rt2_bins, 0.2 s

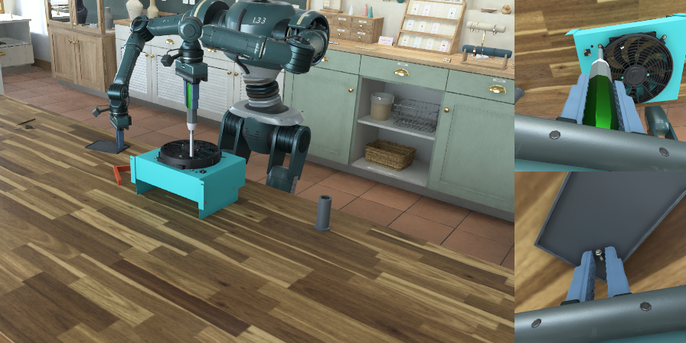R 291 -468 17, 0 0 -100, -44 -90 0, 14. L 515 119 345, -1 0 -100, -35 -94 0, 27. Base. Camera 1639 1157 770, -75 -53 -38, -59 80 5

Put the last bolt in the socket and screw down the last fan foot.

0 128 128 128 128 128 128 229 128 128 128 128 128 128 255 128 128 128
